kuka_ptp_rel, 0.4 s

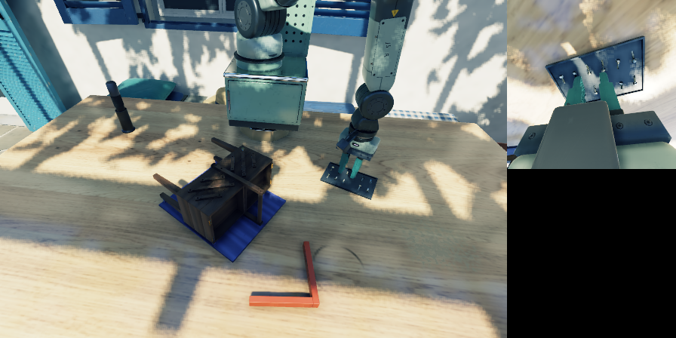R joints -44 53 7 120 -42 9 -61, 248 273 30, 1 0 -100, 49 87 1, 26. Camera 816 61 502, -74 -9 -66, -14 99 1

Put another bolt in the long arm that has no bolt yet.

PTP_REL {A1 0.09, A2 0.89, A3 0.06, A4 -0.35, A5 -2.83, A6 -0.33, A7 -2.96}
GRIP(10.8)
